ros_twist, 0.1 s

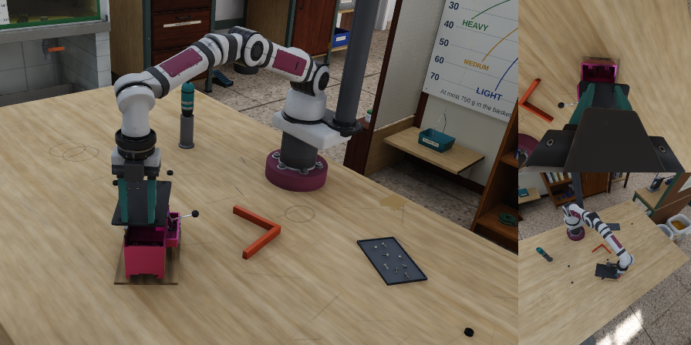R 549 81 134, -1 -1 -100, 77 -64 0, 37. Camera 973 785 699, -63 -60 -49, -72 68 9

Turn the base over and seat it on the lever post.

twist: {linear: {x: -0.004, y: 0.025, z: -0.054}, angular: {x: -0.03, y: -0.02, z: 0.10}}
gripper: {position: 0.044}
